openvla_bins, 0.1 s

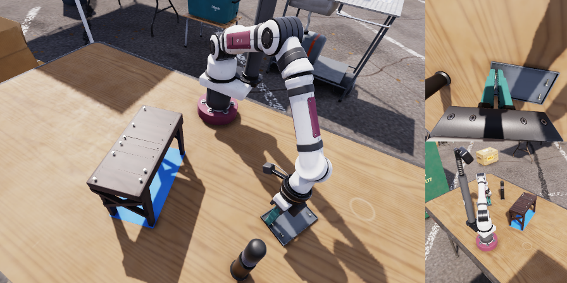R 169 224 617, -17 70 69, 80 -30 51, 6. Camera 619, 7 -65 -76

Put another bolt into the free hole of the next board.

126 126 125 129 124 128 10
